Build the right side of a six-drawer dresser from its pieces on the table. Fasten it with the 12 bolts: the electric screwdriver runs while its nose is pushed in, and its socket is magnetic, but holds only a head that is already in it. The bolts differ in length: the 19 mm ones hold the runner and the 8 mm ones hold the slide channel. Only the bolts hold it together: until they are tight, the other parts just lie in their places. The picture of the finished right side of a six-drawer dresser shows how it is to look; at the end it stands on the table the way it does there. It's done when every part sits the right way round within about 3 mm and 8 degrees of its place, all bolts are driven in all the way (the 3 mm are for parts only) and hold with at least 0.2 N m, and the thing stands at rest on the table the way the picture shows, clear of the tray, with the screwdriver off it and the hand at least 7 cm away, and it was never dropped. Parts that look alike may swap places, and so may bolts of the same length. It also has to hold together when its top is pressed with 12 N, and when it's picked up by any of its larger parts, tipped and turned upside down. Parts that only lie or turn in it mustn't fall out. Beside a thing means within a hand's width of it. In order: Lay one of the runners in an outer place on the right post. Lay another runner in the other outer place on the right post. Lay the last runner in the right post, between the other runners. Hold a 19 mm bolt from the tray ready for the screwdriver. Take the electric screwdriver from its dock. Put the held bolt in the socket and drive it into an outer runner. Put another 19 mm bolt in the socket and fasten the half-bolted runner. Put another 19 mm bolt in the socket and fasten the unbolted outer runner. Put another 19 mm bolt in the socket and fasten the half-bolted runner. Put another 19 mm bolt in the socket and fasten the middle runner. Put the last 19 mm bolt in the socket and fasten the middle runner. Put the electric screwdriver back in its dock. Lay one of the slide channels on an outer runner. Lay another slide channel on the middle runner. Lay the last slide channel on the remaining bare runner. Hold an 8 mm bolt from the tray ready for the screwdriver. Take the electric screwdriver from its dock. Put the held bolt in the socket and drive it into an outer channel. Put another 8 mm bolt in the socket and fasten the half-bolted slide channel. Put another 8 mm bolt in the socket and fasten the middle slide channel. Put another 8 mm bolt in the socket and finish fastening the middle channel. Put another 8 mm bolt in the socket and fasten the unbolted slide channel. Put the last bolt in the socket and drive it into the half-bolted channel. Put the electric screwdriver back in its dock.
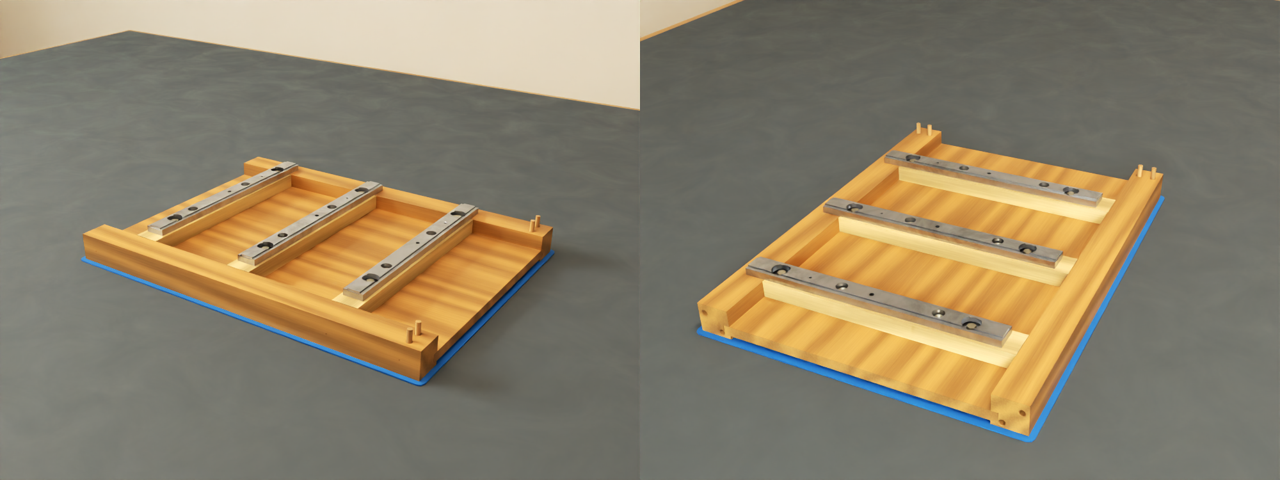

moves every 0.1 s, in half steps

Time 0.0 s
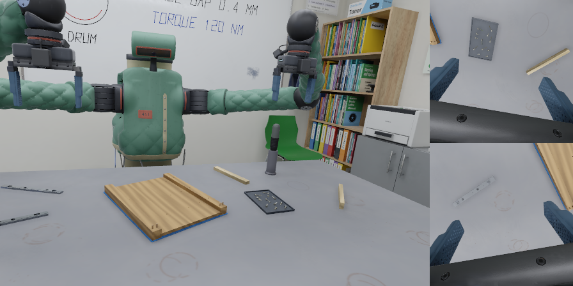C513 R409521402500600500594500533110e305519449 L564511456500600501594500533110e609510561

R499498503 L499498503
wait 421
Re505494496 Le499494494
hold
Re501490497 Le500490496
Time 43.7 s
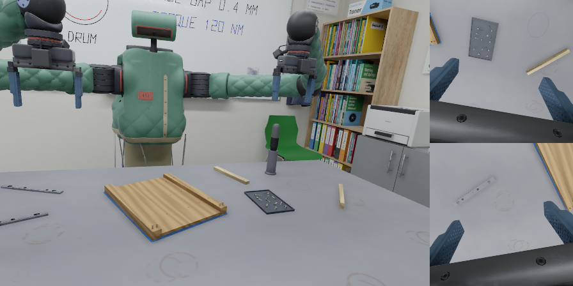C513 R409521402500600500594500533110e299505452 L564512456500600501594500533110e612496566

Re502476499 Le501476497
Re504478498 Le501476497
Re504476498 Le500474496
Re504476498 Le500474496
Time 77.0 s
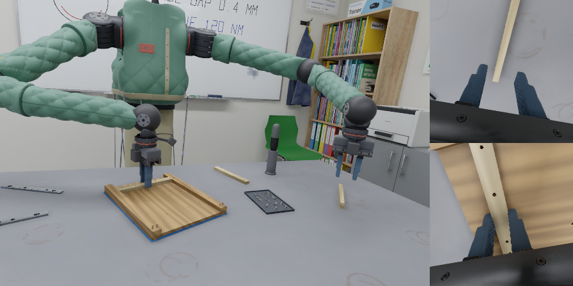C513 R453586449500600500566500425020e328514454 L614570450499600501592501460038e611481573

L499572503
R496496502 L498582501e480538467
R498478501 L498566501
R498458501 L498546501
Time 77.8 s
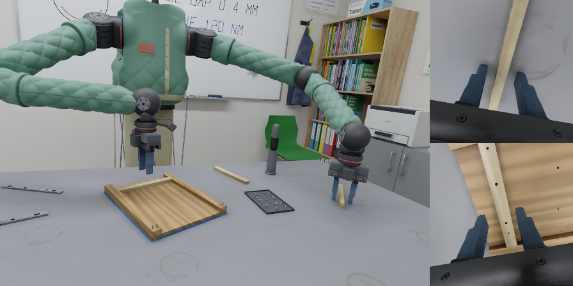C513 R453573449500600500566500425039e326509452 L614589450499600500591500460038e609489569

R498478501
hold
hold
hold
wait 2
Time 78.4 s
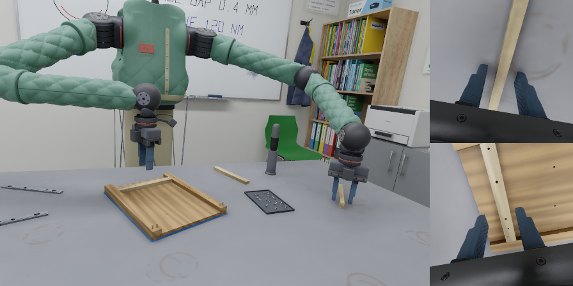C513 R453571449500600500566500425039e326508451 L614589450500600500591500460038e609489569

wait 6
L499496503500500500462
hold
hold
hold
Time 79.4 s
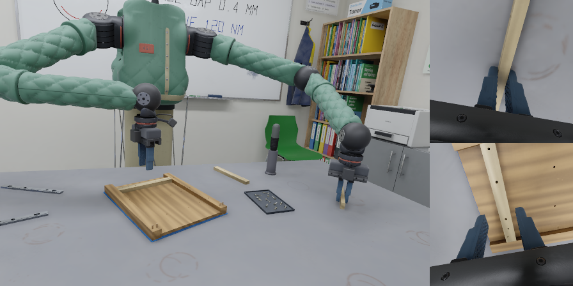C513 R453571449500600500566500425039e326508451 L614589450499600500591501460012e609489570

hold
hold
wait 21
L496492502
L496472502
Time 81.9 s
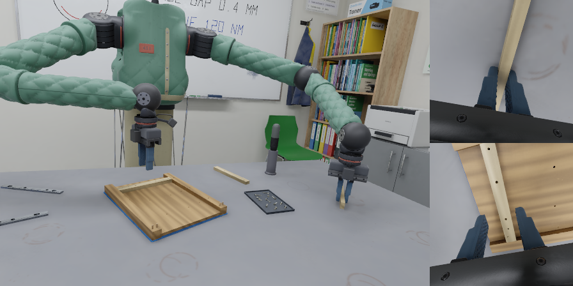C513 R453571449500600500566500425039e326508451 L614589450499600500591501460012e609489570

L496446502
L482428500496510502500
L462422498493526503500e507476506
L437438499485550505500
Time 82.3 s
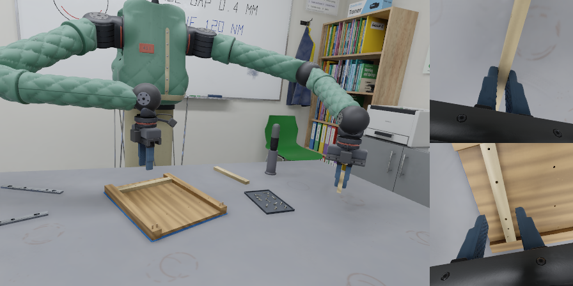C513 R453571449500600500566500425039e326508451 L609575450498600496585500448012e611483574

R500496500500502500500 L415456498478572504500
R519486498502516490500 L403472502472580502500
R544474495505532478500 L400476499469582499500e506502522
R567466492511546468500 L398476500467580496500
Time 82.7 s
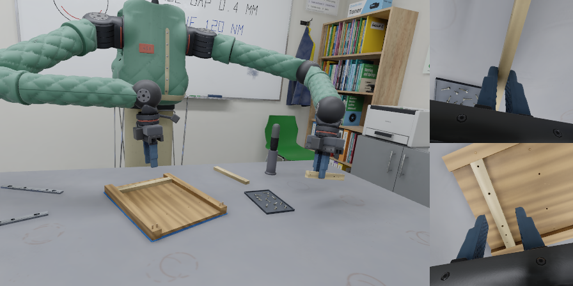C513 R460567448511599502552496415039e327510452 L589569449490597478541484410012e613482582

R584458491517556461500 L394472497467580491500
R592452489523562460500 L395472499465578488500
R596450488529562458500 L394474502463578487500e499504507
R597448485533560458500 L396472501460576481500
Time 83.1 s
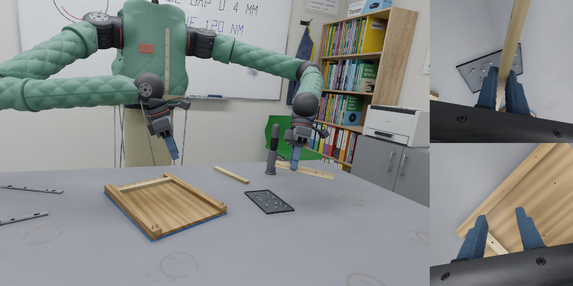C513 R480558445541591508510504401039e331519455 L567564449481590462485459410012e614481587

R594448484538558460500 L398470500458574478500
R594448488543556460500 L395472503458572476500
R597444489547554460500 L395472503456570472500
R595444490551548463500 L400472503457564470500
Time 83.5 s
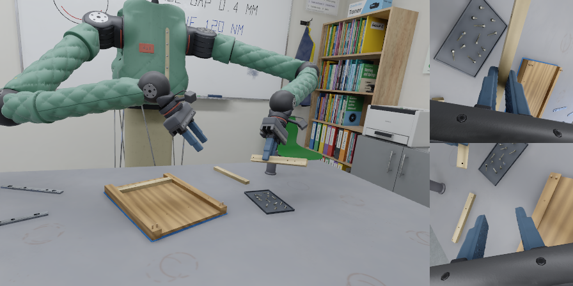C513 R500547442568572513477538411039e340531461 L545558449474580446436444448012e614482589

R594448488553544463500 L406474503456560468500
R590462493549536468500 L423478501463548473500e495508480
R583478498539526475500 L441484502474532482500
R565496502521514483500 L467488500486516489500
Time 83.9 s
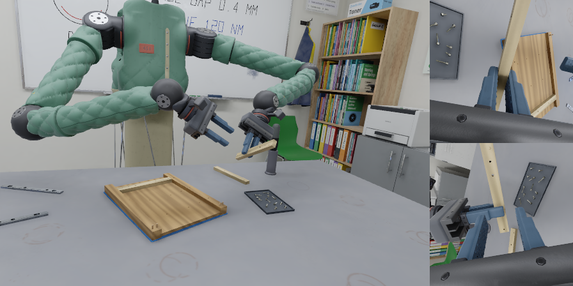C513 R519541441584552516469570435039e354543467 L531555450469571437415449484012e614484587

R542508504506506493500 L487494500496506495500
R520508504
hold
L496496502
hold
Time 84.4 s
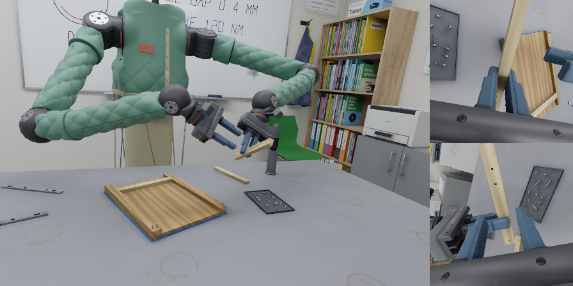C513 R523542441585550515470570436039e359546469 L531555449469571437415450485012e614484587

hold
hold
hold
hold
R498496501
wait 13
R509502505
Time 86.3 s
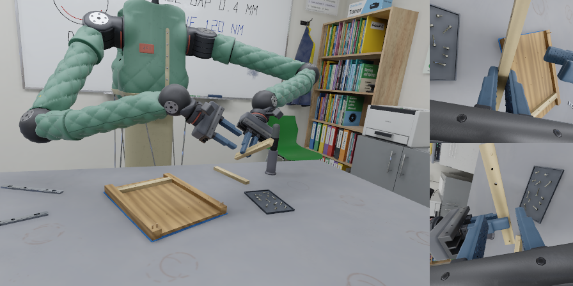C513 R524542441585550514470570436039e359546469 L531555449469571437415450485012e614484587

R527512509
R541520512503500501500
R545524510
R540522510
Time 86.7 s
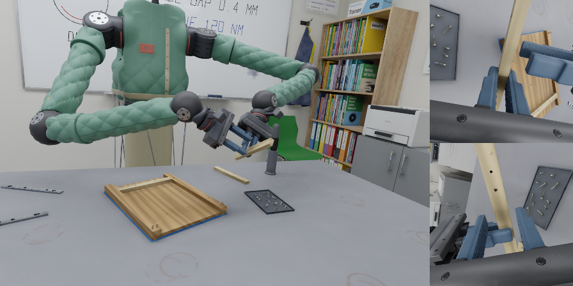C513 R532548443585550515469571437039e366547470 L531555449469571437415450485012e614484587

R528516507
R513506505
hold
R499496503
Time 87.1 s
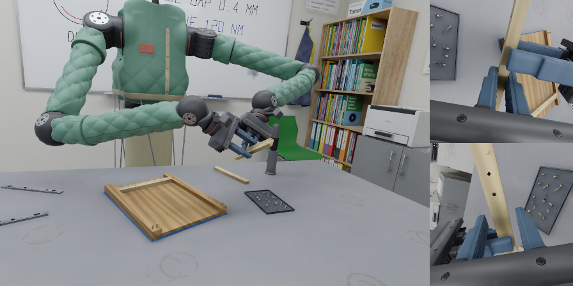C513 R535549443585550515469571437039e370548470 L531555449469571437415450485012e614484587

hold
hold
hold
R496496502500500500461
R496496502
